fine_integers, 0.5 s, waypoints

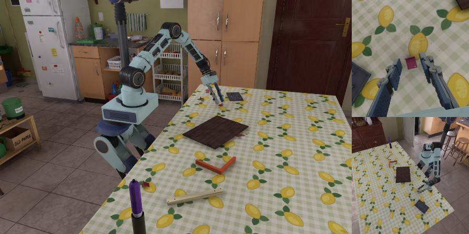R 420 431 39, 51 -27 -81, -47 -88 0, 42. Base. Camera 721 -1236 726, -31 85 -43, 94 33 -3
41992,43094,3868,27739,-6999,8869,4200,0,0,0

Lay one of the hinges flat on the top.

42117,43126,2571,27742,-6994,8868,3671,0,0,0
